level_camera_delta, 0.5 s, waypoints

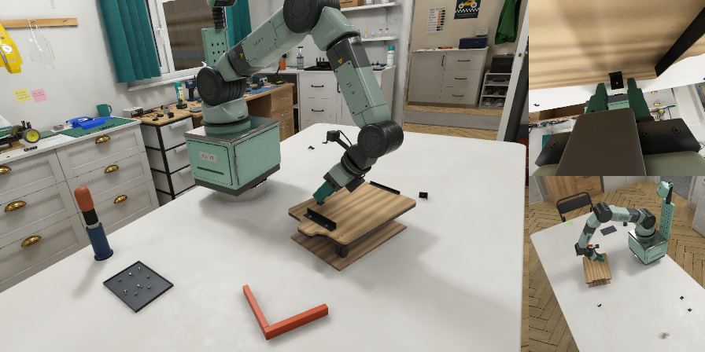R 124 399 748, -47 77 43, -67 0 -74, 32. Camera 517, -3 41 91, 100 8 0

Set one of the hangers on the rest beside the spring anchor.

R496496504456500450500
